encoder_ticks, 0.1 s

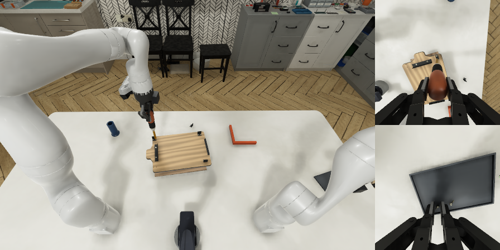R joints -56 37 21 120 -28 28 100, 187 -686 792, 0 1 -100, 4 -100 -1, 12. L joints 37 13 15 96 -4 70 -103, 419 159 1043, 1 0 -100, 99 -15 1, 34. Camera -84 -1 1581, 63 -1 -77, -1 -100 0
1415,2470,2288,3410,1730,2369,3189,12,2470,2199,2217,3143,2007,2848,880,34

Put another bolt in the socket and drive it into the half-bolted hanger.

1410,2473,2283,3412,1726,2362,3194,12,2469,2202,2217,3145,2007,2844,881,0
